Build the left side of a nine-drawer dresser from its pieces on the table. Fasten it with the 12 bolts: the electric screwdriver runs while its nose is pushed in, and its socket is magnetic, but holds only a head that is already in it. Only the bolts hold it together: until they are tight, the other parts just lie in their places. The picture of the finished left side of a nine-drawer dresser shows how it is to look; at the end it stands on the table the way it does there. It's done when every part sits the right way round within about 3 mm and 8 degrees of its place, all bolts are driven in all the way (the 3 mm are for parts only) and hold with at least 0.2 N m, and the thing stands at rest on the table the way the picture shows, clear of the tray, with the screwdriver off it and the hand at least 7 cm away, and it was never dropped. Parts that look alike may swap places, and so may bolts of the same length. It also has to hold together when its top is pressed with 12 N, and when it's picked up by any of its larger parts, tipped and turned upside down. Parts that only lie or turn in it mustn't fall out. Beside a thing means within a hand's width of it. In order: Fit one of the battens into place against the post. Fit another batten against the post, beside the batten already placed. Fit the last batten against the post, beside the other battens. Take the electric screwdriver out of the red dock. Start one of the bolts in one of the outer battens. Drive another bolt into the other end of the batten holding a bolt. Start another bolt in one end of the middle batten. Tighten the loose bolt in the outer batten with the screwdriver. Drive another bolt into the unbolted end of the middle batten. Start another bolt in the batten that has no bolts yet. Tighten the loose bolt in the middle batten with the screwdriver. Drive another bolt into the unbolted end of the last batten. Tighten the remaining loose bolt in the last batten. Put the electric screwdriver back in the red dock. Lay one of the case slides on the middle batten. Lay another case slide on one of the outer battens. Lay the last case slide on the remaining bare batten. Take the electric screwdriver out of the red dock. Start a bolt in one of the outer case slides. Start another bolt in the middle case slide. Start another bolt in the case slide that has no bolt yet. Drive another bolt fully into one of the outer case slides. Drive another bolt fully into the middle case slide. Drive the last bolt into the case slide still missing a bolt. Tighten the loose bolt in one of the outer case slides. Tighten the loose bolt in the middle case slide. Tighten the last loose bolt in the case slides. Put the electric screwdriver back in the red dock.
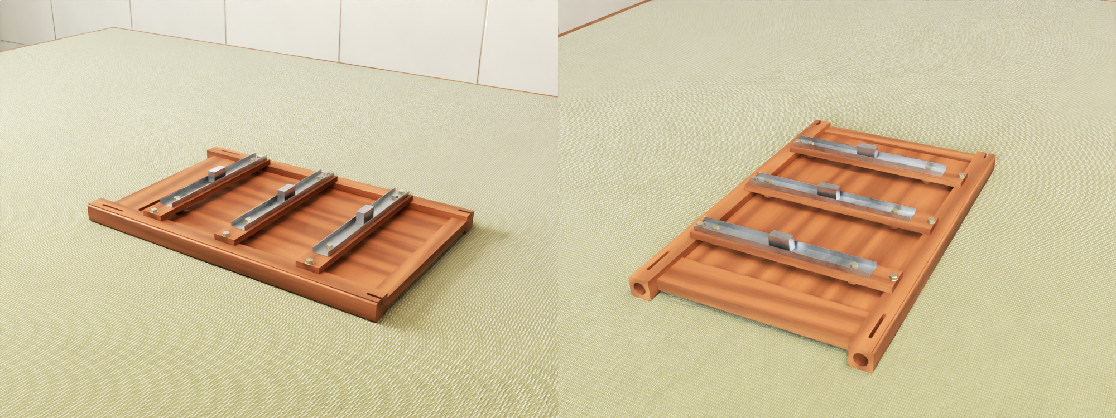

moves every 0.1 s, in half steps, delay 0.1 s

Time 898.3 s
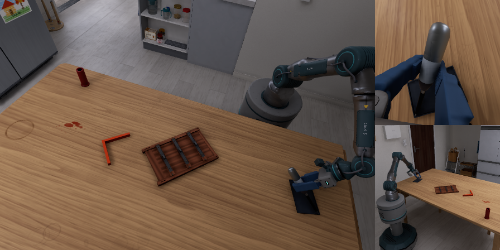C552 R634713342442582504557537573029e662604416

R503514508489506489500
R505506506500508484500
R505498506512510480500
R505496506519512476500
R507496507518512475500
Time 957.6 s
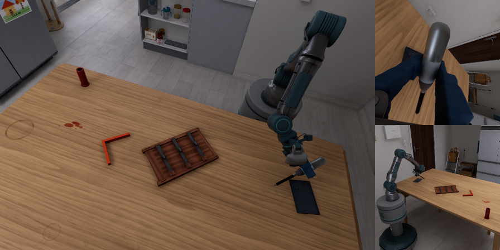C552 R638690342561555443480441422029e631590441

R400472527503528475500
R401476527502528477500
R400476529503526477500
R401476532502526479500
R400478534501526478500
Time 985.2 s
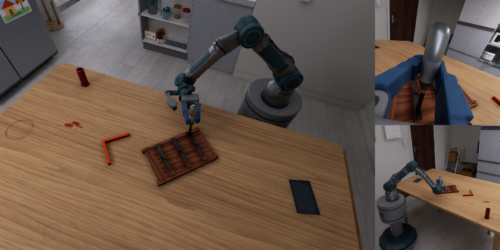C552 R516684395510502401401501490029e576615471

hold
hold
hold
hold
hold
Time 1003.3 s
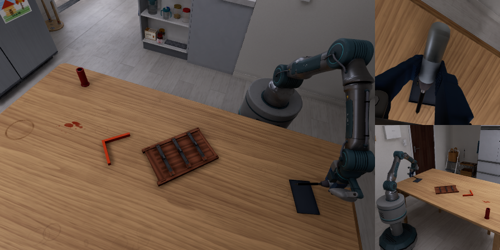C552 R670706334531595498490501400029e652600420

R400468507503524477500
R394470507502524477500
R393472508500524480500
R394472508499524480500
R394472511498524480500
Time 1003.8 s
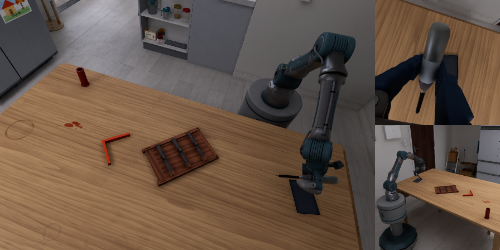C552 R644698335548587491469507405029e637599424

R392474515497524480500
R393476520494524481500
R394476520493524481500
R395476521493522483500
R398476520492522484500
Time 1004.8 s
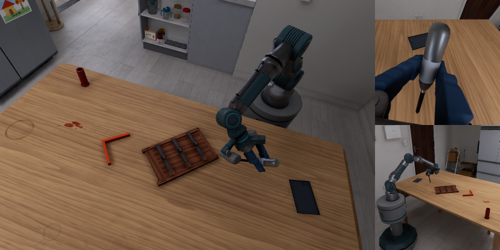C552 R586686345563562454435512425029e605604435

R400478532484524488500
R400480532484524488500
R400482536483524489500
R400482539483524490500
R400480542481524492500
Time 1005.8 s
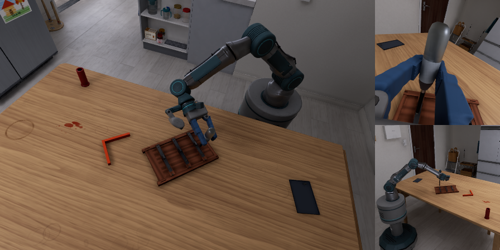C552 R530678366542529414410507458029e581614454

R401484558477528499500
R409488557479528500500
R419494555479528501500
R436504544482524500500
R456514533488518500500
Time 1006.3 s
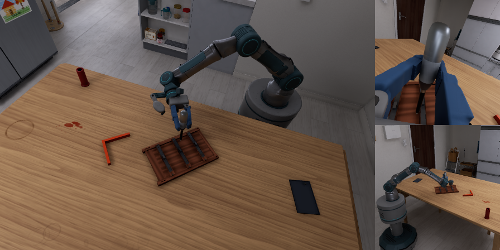C552 R504675381519510402402502482029e572621464

R478516517494510501500
R495512506
R502506502
hold
hold
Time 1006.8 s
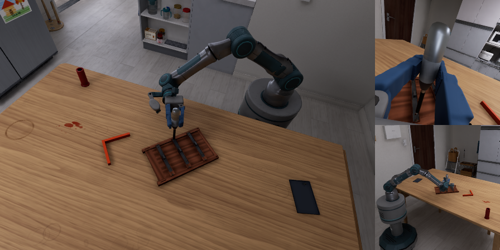C552 R497679385510503401401500490029e569625466

hold
hold
hold
hold
hold
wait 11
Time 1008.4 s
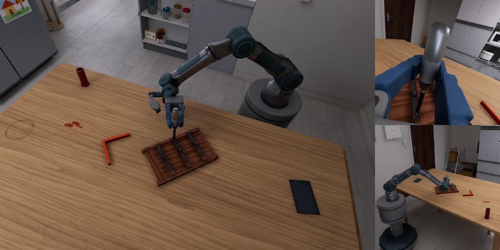C552 R497680385510504401401500490029e569625466

hold
hold
hold
hold
hold
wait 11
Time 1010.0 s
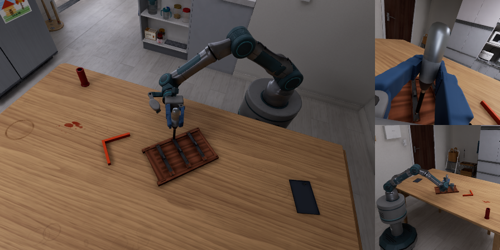C552 R497680385510504401401500490029e569625466

hold
hold
R504496500
R506498501
R508500501
hold
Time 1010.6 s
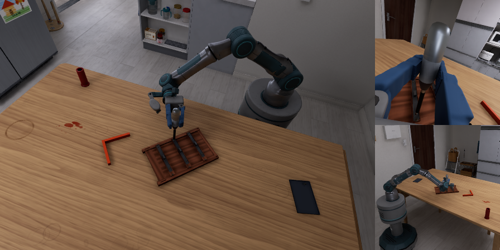C552 R498680385510504401401500490029e569625466

R504498500
R504498500
R504500500
hold
R502498502
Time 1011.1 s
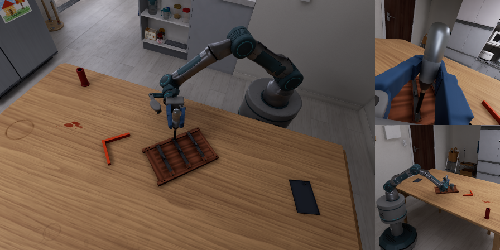C552 R498681385510504401401500490029e569625466

hold
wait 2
R502498502
hold
R504500500
R504498500
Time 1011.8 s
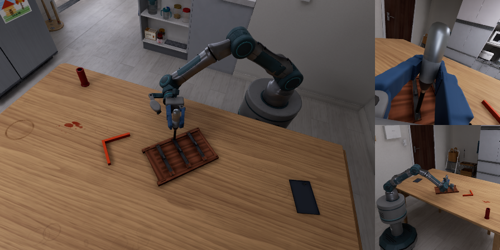C552 R498681385510504401401500490029e569625466

hold
hold
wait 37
R502498500
R502500500
hold
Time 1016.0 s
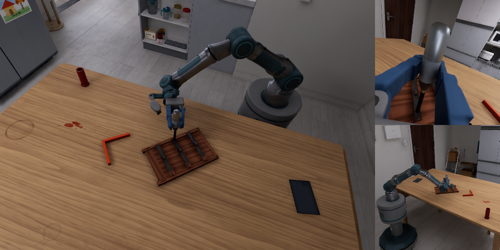C552 R498682385510504401401500490029e569625466

R502498502
R502498502
hold
R504498502
hold
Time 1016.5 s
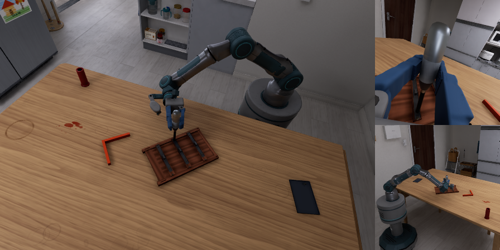C552 R498682385510504401401500490029e568626466

hold
hold
hold
R504498502
hold
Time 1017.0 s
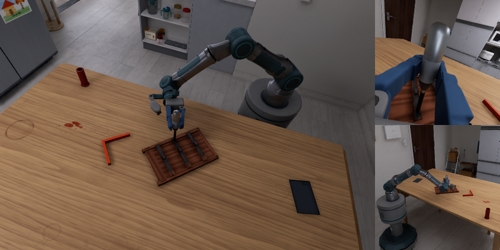C552 R498683385510504401401500490029e568626466

hold
hold
hold
hold
hold
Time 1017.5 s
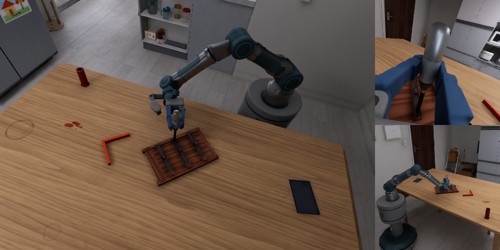C552 R498683385510503401401500490029e568626466

hold
hold
hold
hold
hold
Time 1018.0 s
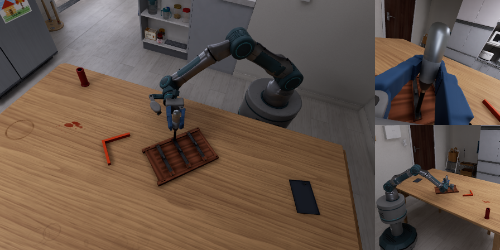C552 R498683385510503401401500490029e568626466

hold
hold
hold
hold
hold
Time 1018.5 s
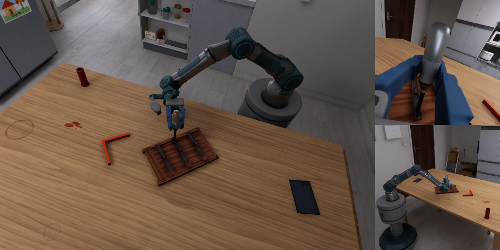C552 R498683385510503401401500490029e568626466

hold
hold
hold
hold
hold
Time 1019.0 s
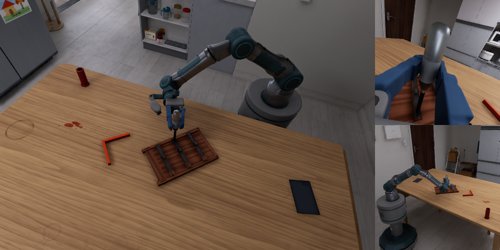C552 R498683385510503401401500490029e568626466

hold
hold
hold
hold
hold
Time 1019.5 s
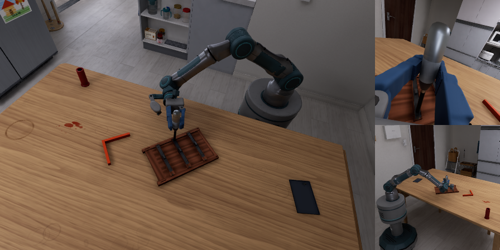C552 R498683385510503401401500490029e568626466

hold
hold
hold
hold
hold
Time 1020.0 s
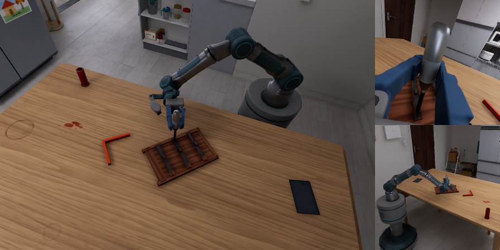C552 R498683385510503401401500490029e568626466

hold
hold
hold
hold
hold
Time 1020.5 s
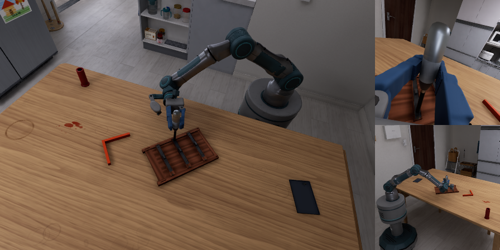C552 R498683385510503401401500490029e568626466

hold
hold
R502498500
R502500500
R502502500
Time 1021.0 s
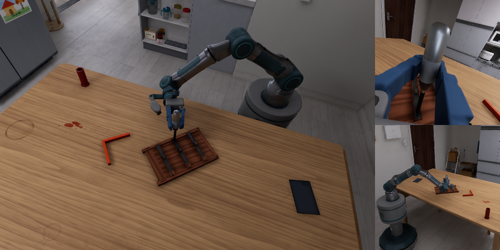C552 R498683385510504401401500490029e568626466

R502502502
R502502502
hold
R502502500
hold
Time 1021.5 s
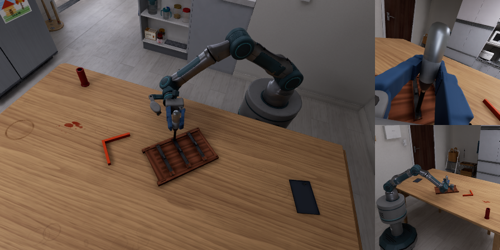C552 R498683385510503401401501490029e568627466

R502502500
hold
hold
hold
R504502500
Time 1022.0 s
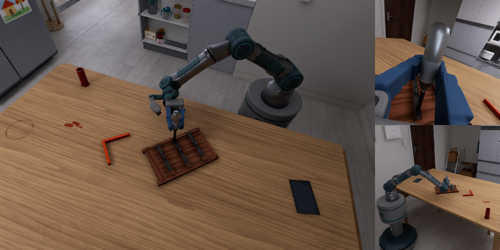C552 R498683385510504401401501490029e568627466

hold
hold
hold
hold
R502498500
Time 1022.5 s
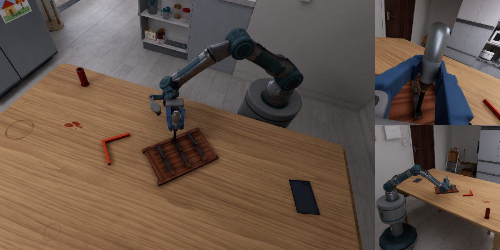C552 R498684385510504401401500490029e568627466

R502496500
hold
hold
hold
hold
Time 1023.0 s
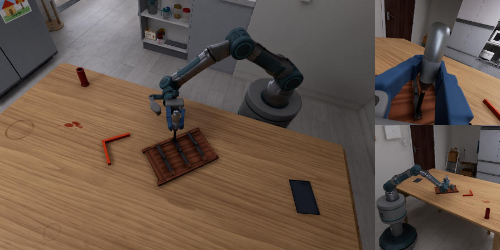C552 R498683385510504401401501490029e568626466

hold
hold
hold
hold
hold
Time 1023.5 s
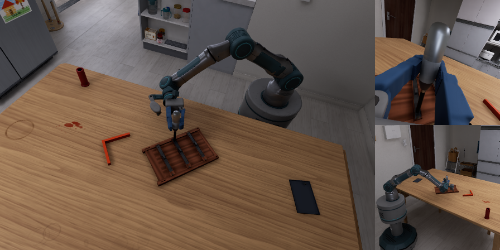C552 R498683385510504401401500490029e568626466

hold
hold
hold
hold
hold
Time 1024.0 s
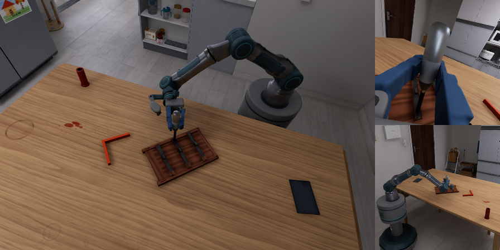C552 R498683385510504401401500490029e568626466

hold
hold
hold
hold
hold
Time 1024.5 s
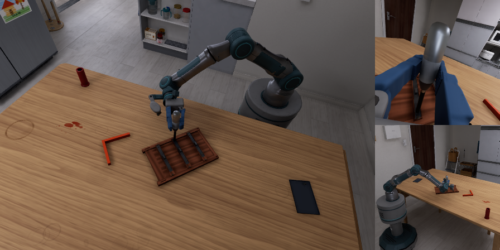C552 R498683385510504401401500490029e568626466

hold
hold
hold
hold
hold
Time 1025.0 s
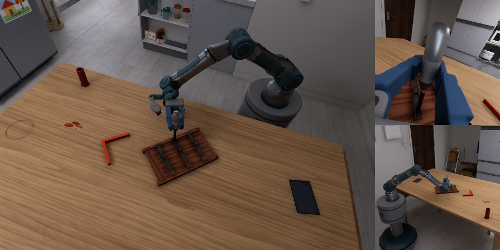C552 R498683385510504401401500490029e568626466

hold
hold
hold
hold
hold
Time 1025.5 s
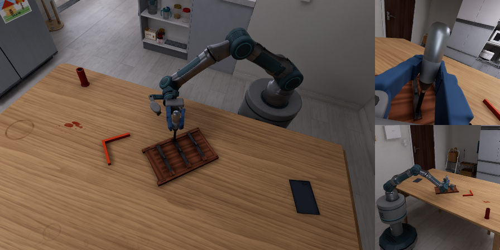C552 R498683385510504401401500490029e568626466

hold
hold
hold
hold
hold
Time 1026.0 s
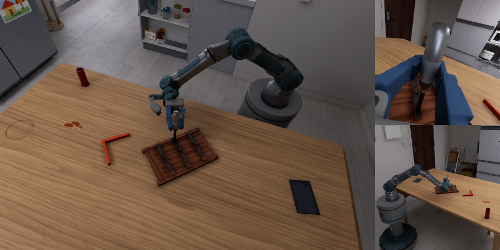C552 R498683385510504401401500490029e568626466

hold
hold
hold
hold
hold
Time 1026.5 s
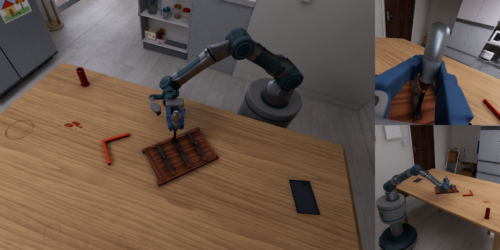C552 R498683385510504401401500490029e568626466

R502502500
R502504500
hold
R502502502
hold
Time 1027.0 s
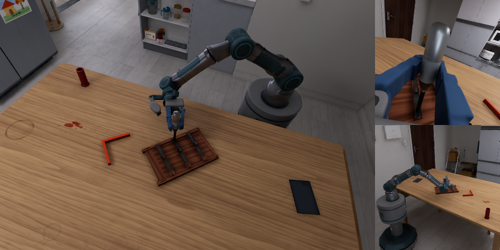C552 R498684385510504401401501490029e568627466

hold
hold
hold
hold
R502502500
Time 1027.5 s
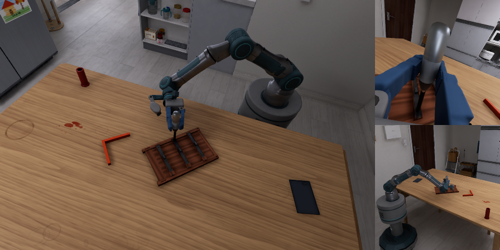C552 R498684385510504401401501490029e568627466

hold
hold
R504500502
hold
hold
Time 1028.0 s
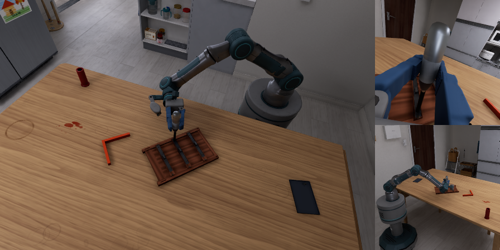C552 R498684385510503401401500490029e568627466

R502502500
hold
hold
hold
hold
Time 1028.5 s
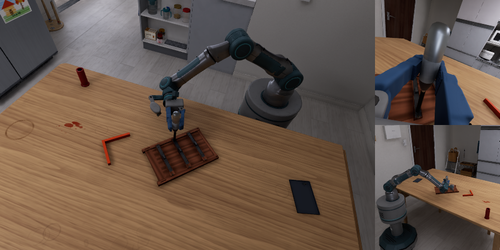C552 R498684385510504401401501490029e568627466

R504502502
hold
hold
hold
hold
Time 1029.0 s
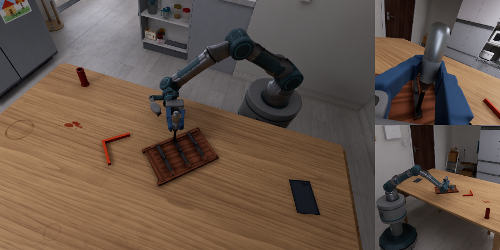C552 R498685385510503401401500490029e568627466

R502502500
hold
hold
hold
R502500500
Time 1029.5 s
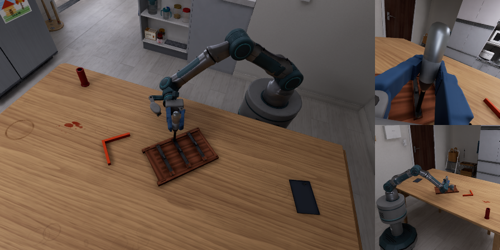C552 R498685385510504401401501490029e568627466

R502496500
R502494500
hold
hold
hold
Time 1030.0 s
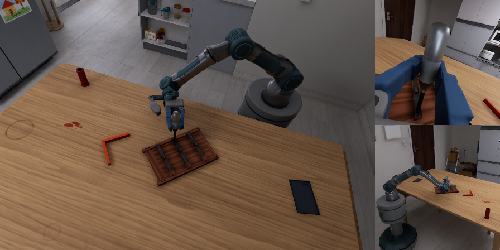C552 R498684385510504401401501490029e568627466

hold
hold
hold
hold
hold
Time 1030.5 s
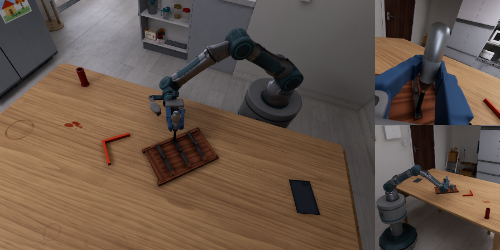C552 R498684385510504401401501490029e568627466

hold
hold
hold
hold
hold
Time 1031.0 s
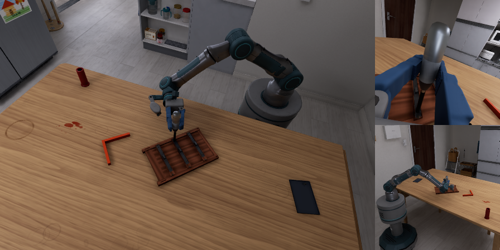C552 R498684385510504401401501490029e568627466

hold
hold
hold
hold
hold
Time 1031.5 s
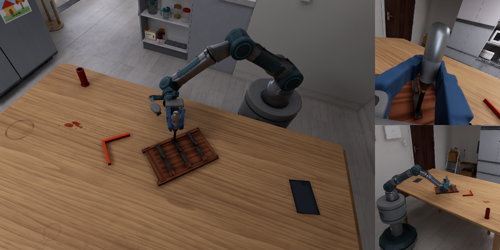C552 R498684385510504401401501490029e568627466

hold
hold
hold
hold
hold
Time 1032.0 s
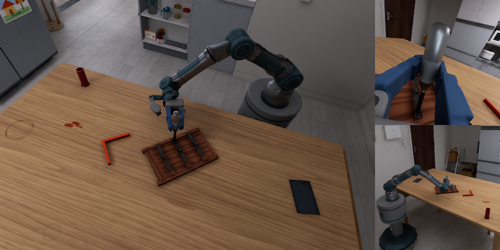C552 R498684385510504401401501490029e568627466

hold
hold
hold
hold
hold
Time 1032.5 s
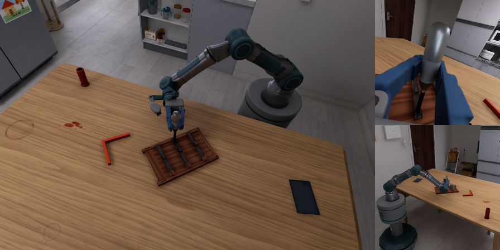C552 R498684385510504401401501490029e568627466

hold
hold
hold
hold
hold
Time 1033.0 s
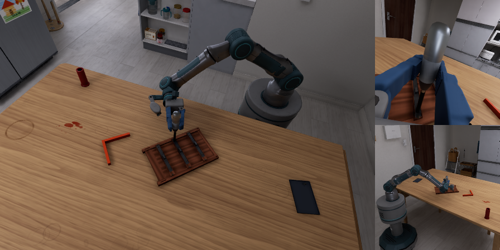C552 R498684385510504401401501490029e568627466

hold
hold
hold
hold
hold
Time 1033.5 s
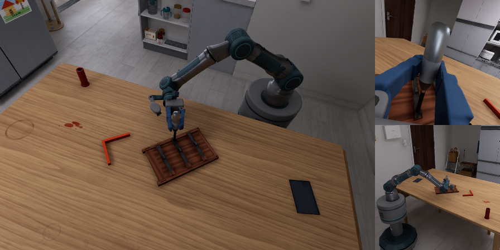C552 R498684385510504401401501490029e568627466

hold
hold
hold
hold
hold
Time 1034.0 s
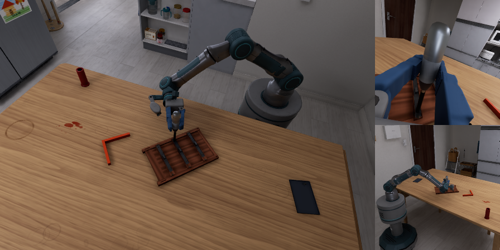C552 R498684385510504401401501490029e568627466

hold
R504498498
R505498494504500500500
R503498484514500501500
R505500474522502502500
